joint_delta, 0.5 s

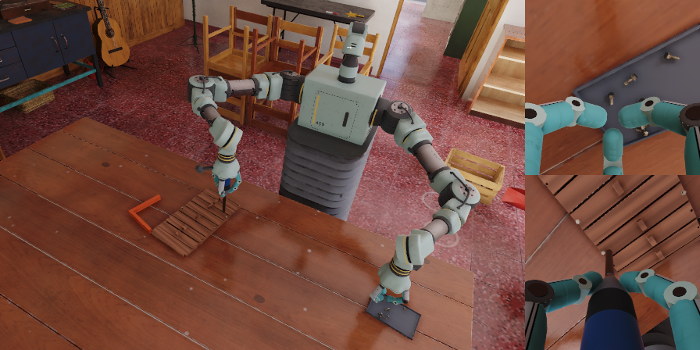R joints 97 43 -98 101 -122 108 8, 499 -237 150, -3 -6 -100, -96 -27 5, 21, tips 0 -19 146, 15 8 146, -19 8 146. L joints 70 51 -77 78 -134 102 79, 549 381 30, 1 0 -100, 11 99 0, 14, tips 0 15 133, 13 -7 132, -13 -7 132. Torso joints 314. Base. Camera 1290 244 997, -71 -30 -64, -45 89 8

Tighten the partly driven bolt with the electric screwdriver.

R474501513500502473513485t498522488i482488488m528481479 L500500500501500500500501t500500500i500500500m500500500 B500500500
